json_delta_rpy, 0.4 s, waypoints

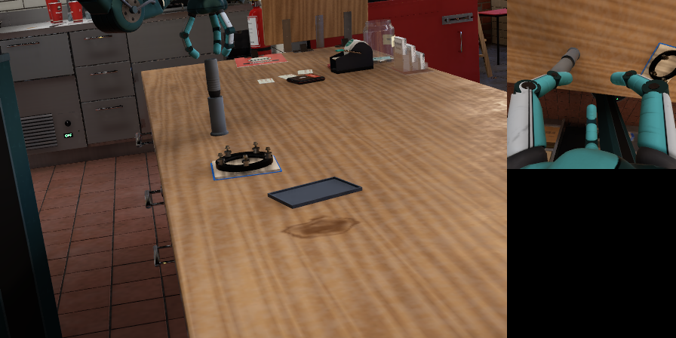R 224 507 981, 0 -2 -100, 15 -99 2, 67, tips 0 -42 150, 36 21 150, -36 21 150. Base. Camera 995 -1219 1194, -36 89 -27, 93 35 -11

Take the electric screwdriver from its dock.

{"arm": {"position": {"x": -32.4, "y": 55.1, "z": 8.2}, "rotation": {"roll": 1.0, "pitch": 0.1, "yaw": 0.0}, "grip": 0.47, "thumb": {"thumb_x": 0.0, "thumb_y": -1.9, "thumb_z": 0.8}, "index": {"index_x": 0.9, "index_y": 1.2, "index_z": 1.9}, "middle": {"middle_x": -0.9, "middle_y": 1.2, "middle_z": 1.9}}}
